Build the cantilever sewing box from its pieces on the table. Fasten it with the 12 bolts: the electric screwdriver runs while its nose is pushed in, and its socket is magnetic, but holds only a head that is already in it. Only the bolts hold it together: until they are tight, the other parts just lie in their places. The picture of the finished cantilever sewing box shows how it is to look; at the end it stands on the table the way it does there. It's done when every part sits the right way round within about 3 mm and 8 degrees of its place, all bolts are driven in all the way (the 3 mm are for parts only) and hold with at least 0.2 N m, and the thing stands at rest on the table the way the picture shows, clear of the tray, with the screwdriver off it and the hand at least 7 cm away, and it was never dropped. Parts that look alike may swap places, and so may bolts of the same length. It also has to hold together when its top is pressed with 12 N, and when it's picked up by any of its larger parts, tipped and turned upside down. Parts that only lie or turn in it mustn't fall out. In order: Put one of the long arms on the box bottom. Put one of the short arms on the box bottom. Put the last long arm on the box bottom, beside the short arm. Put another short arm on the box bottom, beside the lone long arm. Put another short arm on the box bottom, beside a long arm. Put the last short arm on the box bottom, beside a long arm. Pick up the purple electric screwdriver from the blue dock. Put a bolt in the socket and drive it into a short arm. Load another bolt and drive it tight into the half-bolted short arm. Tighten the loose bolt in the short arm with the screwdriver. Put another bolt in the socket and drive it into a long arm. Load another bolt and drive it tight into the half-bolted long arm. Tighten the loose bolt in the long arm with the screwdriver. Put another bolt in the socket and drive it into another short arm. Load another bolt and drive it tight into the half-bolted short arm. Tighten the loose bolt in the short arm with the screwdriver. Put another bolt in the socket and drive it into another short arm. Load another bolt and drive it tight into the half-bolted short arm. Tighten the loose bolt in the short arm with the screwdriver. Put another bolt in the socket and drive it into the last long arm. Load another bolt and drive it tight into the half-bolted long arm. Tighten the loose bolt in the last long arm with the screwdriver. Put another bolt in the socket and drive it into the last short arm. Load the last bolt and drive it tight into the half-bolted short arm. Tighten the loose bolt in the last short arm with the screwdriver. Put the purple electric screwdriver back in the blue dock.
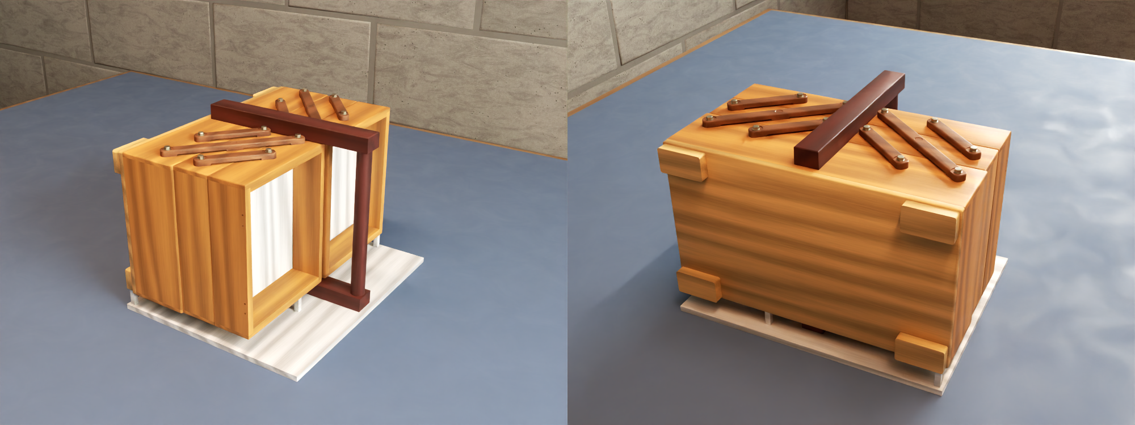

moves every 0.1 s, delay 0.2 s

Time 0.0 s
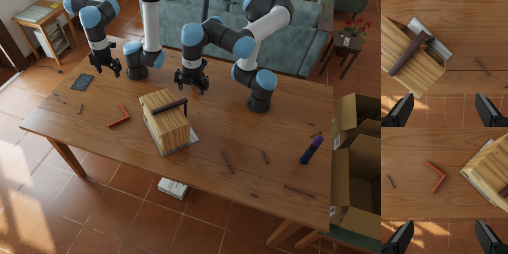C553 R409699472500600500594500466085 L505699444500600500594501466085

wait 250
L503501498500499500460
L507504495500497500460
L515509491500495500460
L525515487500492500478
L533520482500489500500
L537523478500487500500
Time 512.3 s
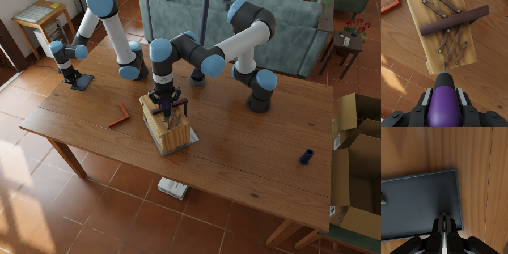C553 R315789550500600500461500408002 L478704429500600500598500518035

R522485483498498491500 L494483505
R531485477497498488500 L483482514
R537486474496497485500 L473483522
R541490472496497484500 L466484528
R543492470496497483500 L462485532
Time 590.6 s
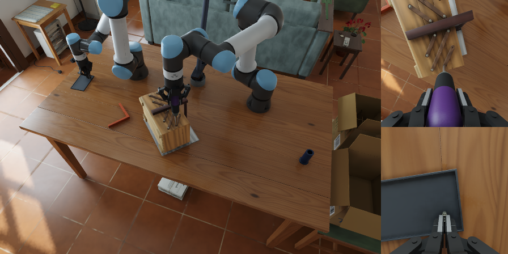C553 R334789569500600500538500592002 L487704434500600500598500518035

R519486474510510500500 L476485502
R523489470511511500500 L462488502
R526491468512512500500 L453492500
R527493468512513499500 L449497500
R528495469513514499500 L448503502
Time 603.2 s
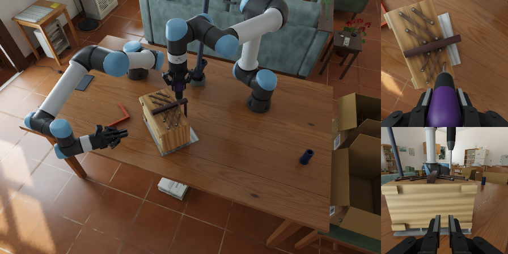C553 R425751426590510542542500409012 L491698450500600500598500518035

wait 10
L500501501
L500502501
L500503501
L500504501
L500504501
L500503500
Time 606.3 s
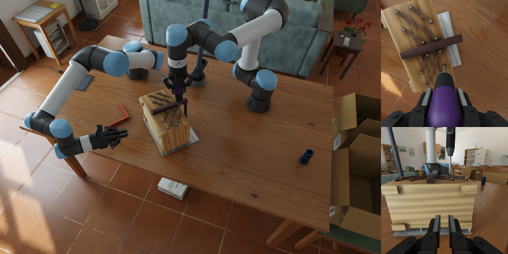C553 R425751426590510542542500409012 L491703450500600500598500518035

hold
hold
L500500500
L500501500
L500503500
L500505500
L500505500
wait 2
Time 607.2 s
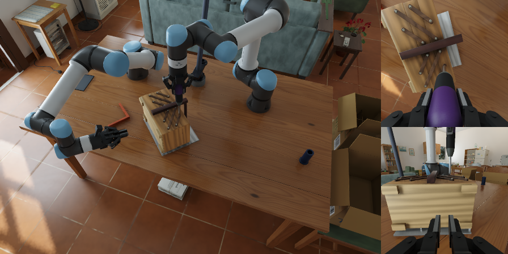C553 R425751426590510542542500409012 L491704450500600500598500518035

hold
hold
hold
hold
hold
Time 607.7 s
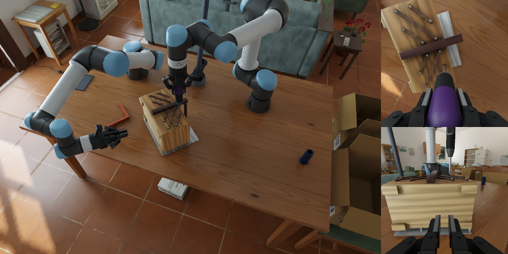C553 R425751426590510542542500409012 L491704450500600500598500518035

hold
hold
hold
hold
hold
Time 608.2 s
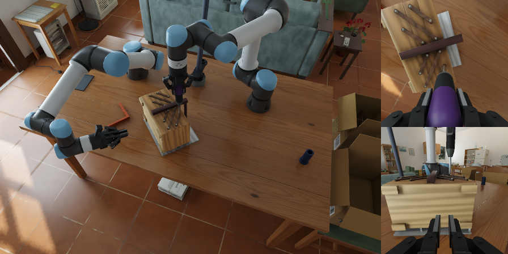C553 R425751426590510542542500409012 L491704450500600500598500518035

hold
hold
hold
hold
L500503500
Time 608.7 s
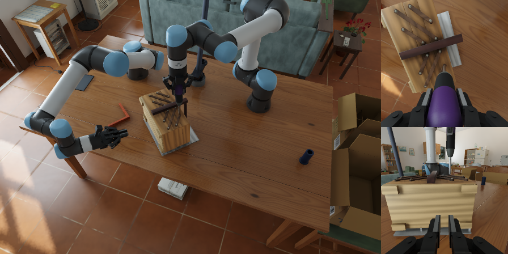C553 R425751426590510542542500409012 L491704450500600500598500518035

L500504500
hold
L500504500
hold
L500504500
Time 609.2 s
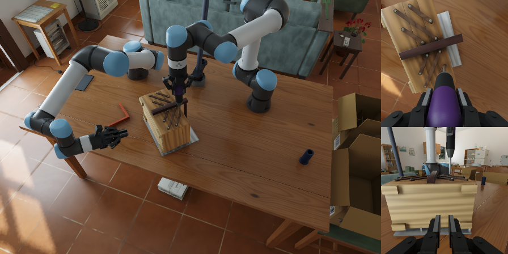C553 R425751426590510542542500409012 L491705450500600500598500518035

hold
L500504500
hold
L500504500
L500505500
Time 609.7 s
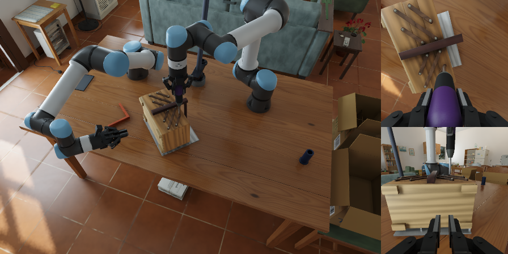C553 R425751426590510542542500409012 L491705450500600500598500518035

hold
hold
hold
hold
hold
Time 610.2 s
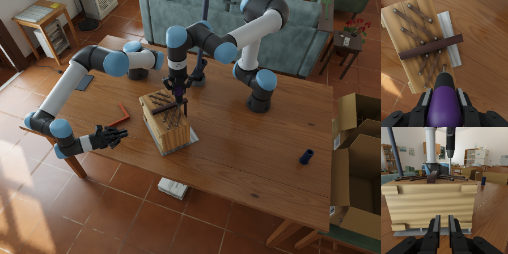C553 R425751426590510542542500409012 L491705450500600500598500518035

hold
hold
L500504500
hold
L500505500
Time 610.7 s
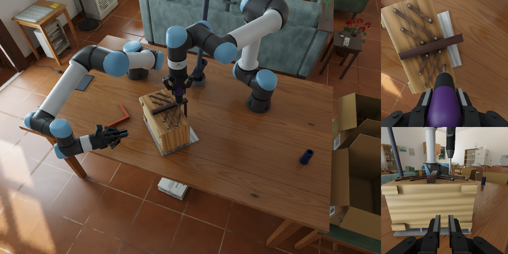C553 R425751426590510542542500409012 L491705450500600500598500518035

hold
hold
hold
hold
L500503500
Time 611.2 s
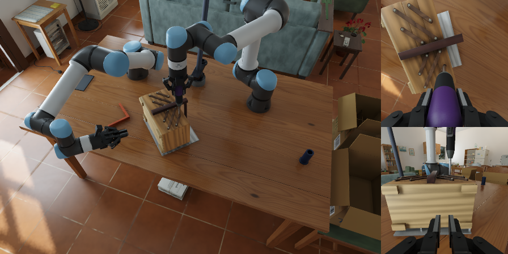C553 R425751426590510542542500409012 L491706450500600500598500518035

hold
L500504501
hold
L500504500
hold
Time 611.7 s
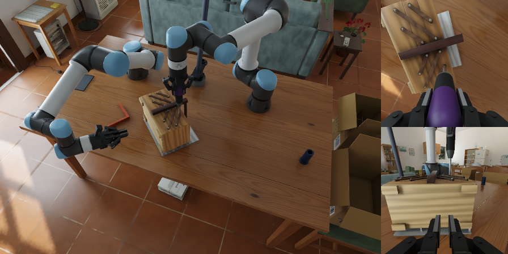C553 R425751426590510542542500409012 L491706450500600500598500518035

hold
hold
hold
hold
hold
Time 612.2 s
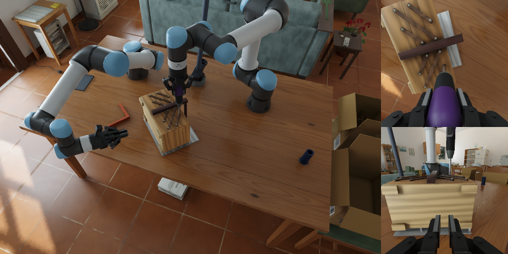C553 R425751426590510542542500409012 L491706450500600500598500518035

hold
hold
hold
hold
hold
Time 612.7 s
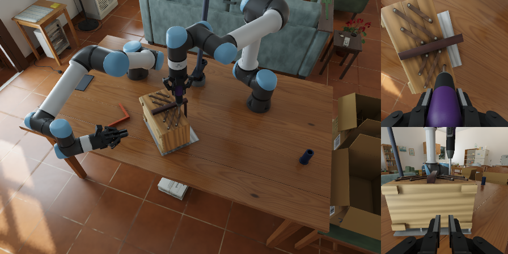C553 R425751426590510542542500409012 L491706450500600500598500518035

hold
hold
hold
L500501500
L500498500
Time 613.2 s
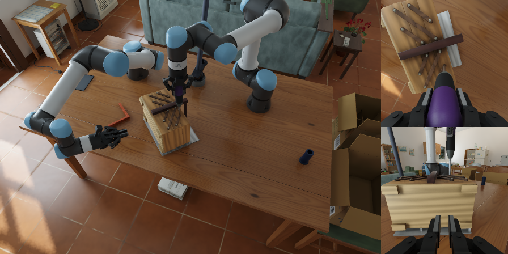C553 R425751426590510542542500409012 L491706450500600500598500518035

L500495501
L499492498
L497486490
L495487481
L493492474
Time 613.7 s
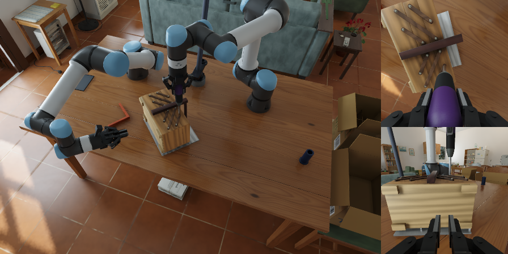C553 R425751426590510542542500409012 L491704450500600500598500518035

L493496472
L494500476
L496502483
L498503490
L499502495
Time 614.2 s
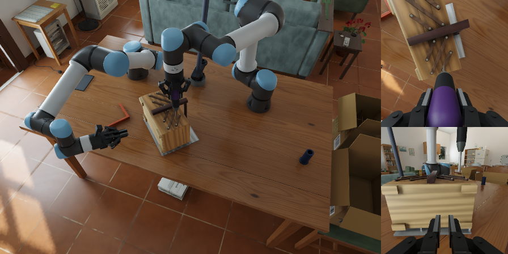C553 R425751426590510542542500409012 L487700437500600500598500518035

hold
hold
hold
hold
hold
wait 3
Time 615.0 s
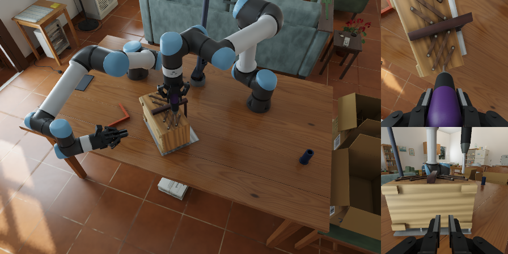C553 R425751426590510542542500409012 L487701434500600500598500518035

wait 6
L501501499
L501504498
L501506499
L501507500
L500507500
L500508500
hold
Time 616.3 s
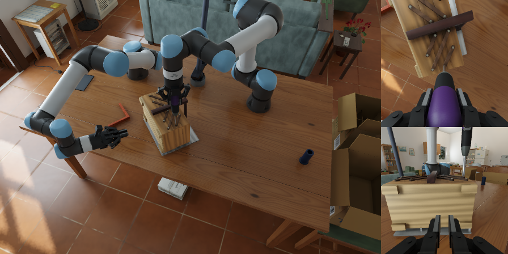C553 R425751426590510542542500409012 L487704434500600500598500518035

hold
L500504500
hold
hold
L500505500
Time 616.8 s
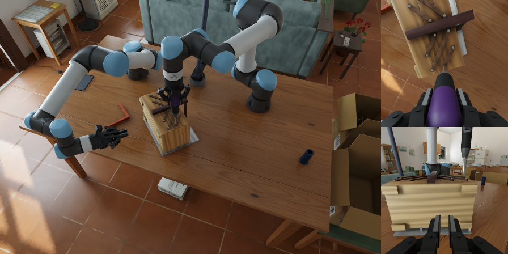C553 R425751426590510542542500409012 L487705434500600500598500518035

hold
hold
hold
hold
L500505500
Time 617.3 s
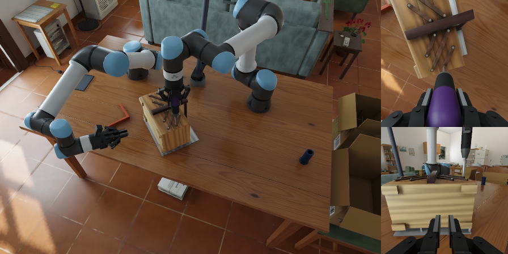C553 R425751426590510542542500409012 L487705434500600500598500518035

hold
hold
hold
hold
hold
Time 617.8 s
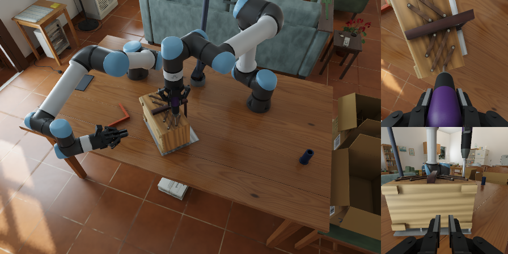C553 R425751426590510542542500409012 L487706434500600500598500518035

hold
hold
L500505500
hold
hold
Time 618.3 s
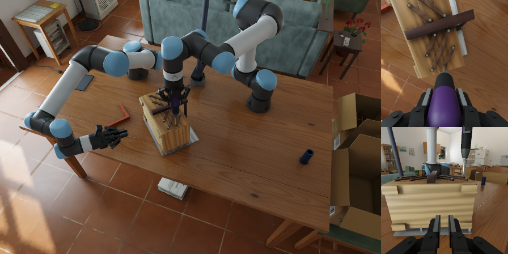C553 R425751426590510542542500409012 L487706434500600500598500518035

hold
hold
hold
hold
hold
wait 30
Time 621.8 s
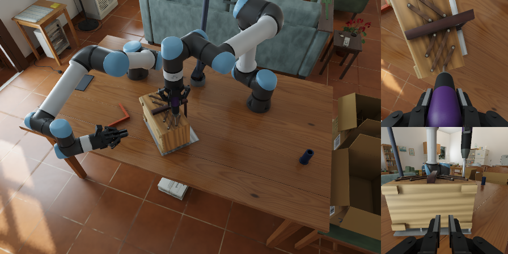C553 R425751426590510542542500409012 L487706434500600500598500518035

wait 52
L500503500
L500501499
L500497499
L499491499
L504486499
L514481497
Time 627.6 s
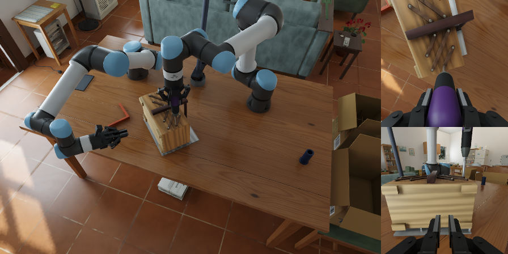C553 R425751426590510542542500409012 L487705434500600500598500518035

L527485495
L538494494
L545499494
L549502493
L550503494
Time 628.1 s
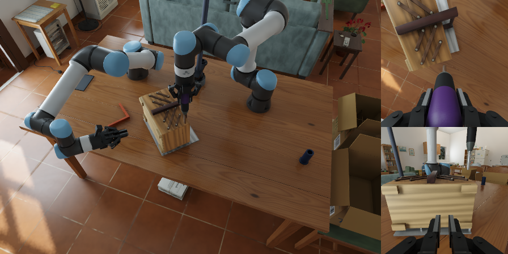C553 R425751426590510542542500409012 L501699431499600500598501518035

L549503495
L549503495
L550505495
L551506495
L549506495
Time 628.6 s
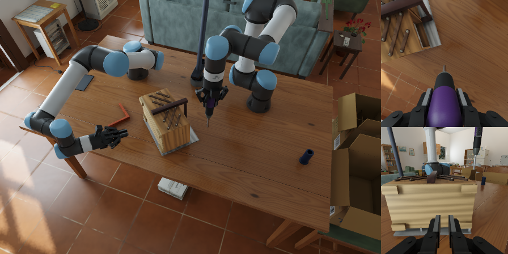C553 R425751426590510542542500409012 L528701428499600500598501518035

L550504495
L551503494
L551503494
L551505495
L551505495
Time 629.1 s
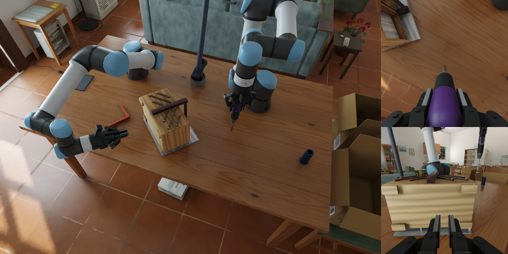C553 R425751426590510542542500409012 L556705425499600500598501518035

L550505494
L550504493
L551503493
L550504494
L550505494
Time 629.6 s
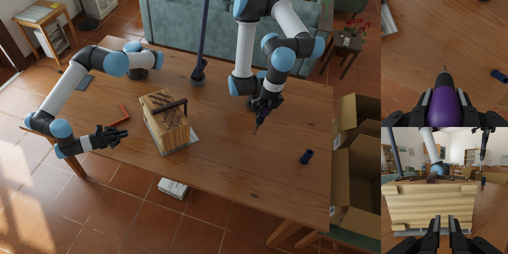C553 R425751426590510542542500409012 L584708422499600499598502518035

L548505494
L548505493
L549504492
L549504492
L550505493
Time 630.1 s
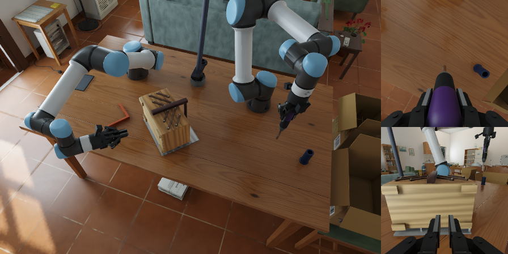C553 R425751426590510542542500409012 L612711418499600499598501518035

L550507494
L549508494
L547508493
L543510493
L535511494
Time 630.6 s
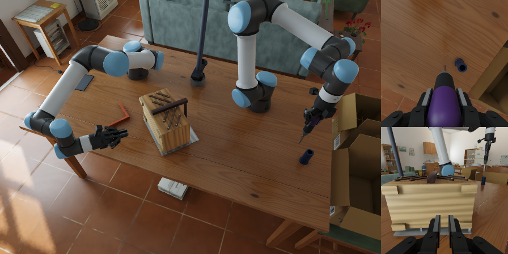C553 R425751426590510542542500409012 L639715415499600499598501518035

L525512495
L516512497
L510511498
L505507499
L502503499
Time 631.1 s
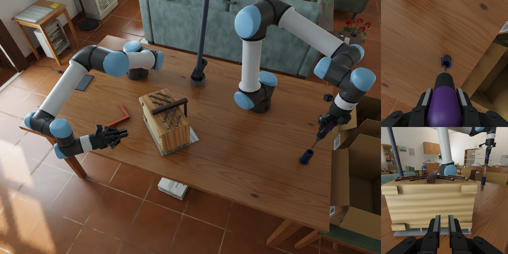C553 R425751426590510542542500409012 L654722413499600499598501518035

L500500499
hold
hold
L500499500
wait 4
L500501501
L500503501
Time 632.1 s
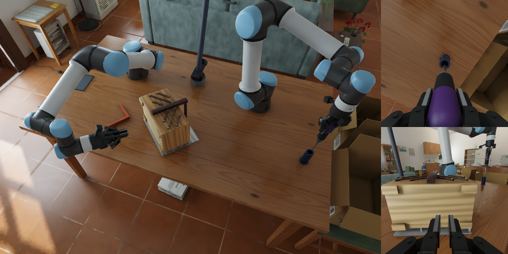C553 R425751426590510542542500409012 L655724412500600499598501518035

L500508501
L500513501
L499517501
L499520501
L500521501
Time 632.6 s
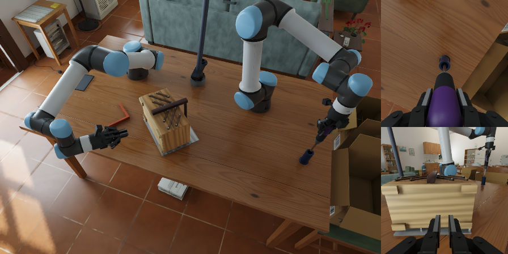C553 R425751426590510542542500409012 L655729413499600499598501518035

L500521501
L500520500
L500520499
L500519499
L501517500
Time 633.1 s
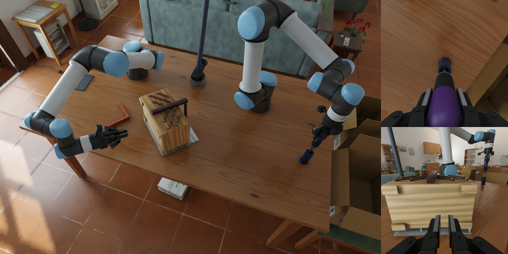C553 R425751426590510542542500409012 L654741413499600499598501518035

L501512500
L500507500
L500503500
hold
hold
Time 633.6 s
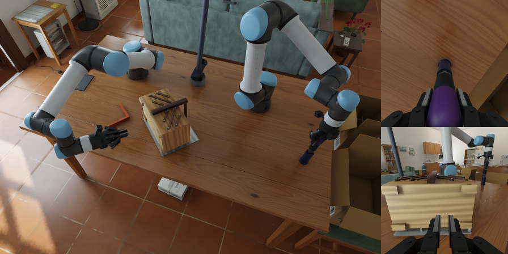C553 R425751426590510542542500409012 L655749413499600499598501518035

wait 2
L500499500
L500500500
L500502500
L500504501
L499504501
L499504501
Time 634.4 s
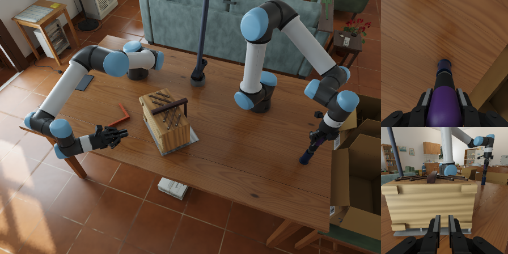C553 R425751426590510542542500409012 L655750413500600499598501518035

L500498500
hold
hold
L500499500500500500500
hold
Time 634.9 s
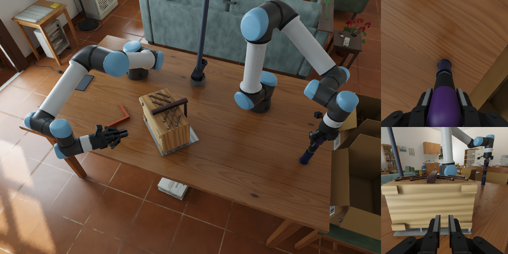C553 R425751426590510542542500409012 L655750413500600499598501518035

L500500500500500500515
hold
hold
hold
L500500500500500500510
hold
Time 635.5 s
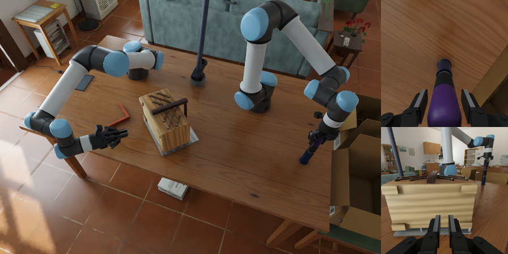C553 R425751426590510542542500409012 L655750413500600498598501518051

hold
hold
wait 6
L500498500
L501495500
L501489500
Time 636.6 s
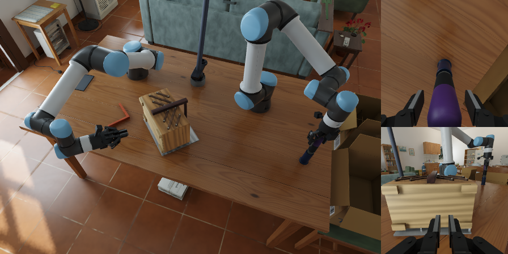C553 R425751426590510542542500409012 L655750413500600499598501518061

L501483500
L501477499
L500473500
L499472501
L499473501
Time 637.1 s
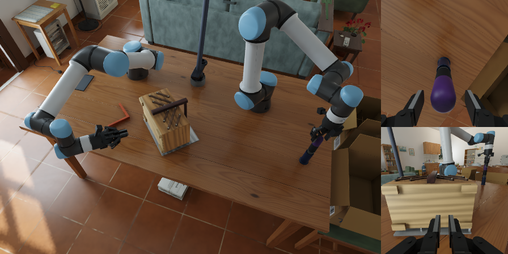C553 R425751426590510542542500409012 L655741412500600498598500518061

L499479500
L500486500
L501492500
hold
hold
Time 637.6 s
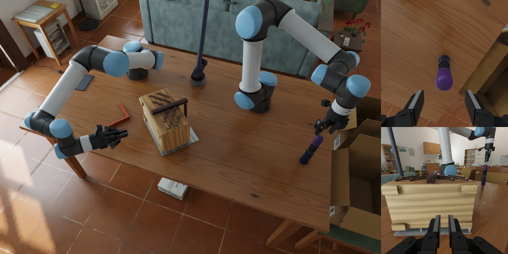C553 R425751426590510542542500409012 L655730413500600498598500518061

hold
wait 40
R500500500500500500540
R500500500500500500540
R500500500500500500540
R500500500500500500532
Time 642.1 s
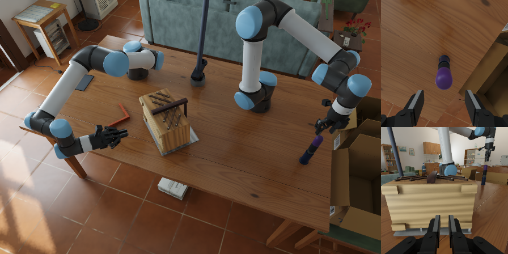C553 R425751426590510542542500409023 L655730413500600498598501518061

hold
hold
hold
hold
hold
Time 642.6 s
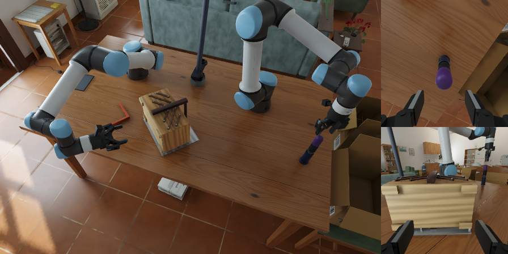C553 R425751426590510542542500409085 L655730413500600498598501518061

hold
hold
hold
hold
hold
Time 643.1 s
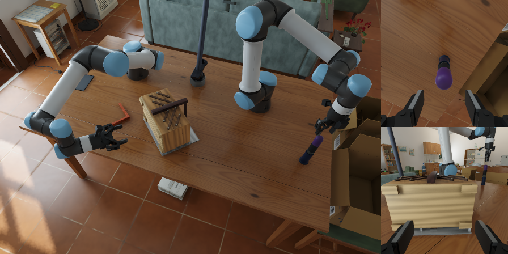C553 R425751426590510542542500409085 L655730413500600498598501518061

hold
hold
hold
hold
hold
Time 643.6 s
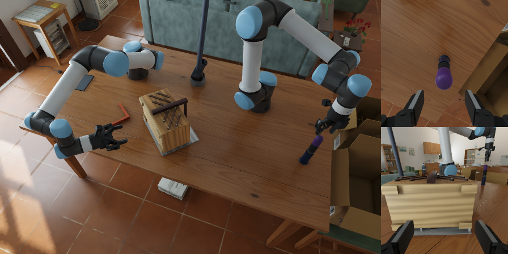C553 R425751426590510542542500409085 L655730413500600498598501518061

done
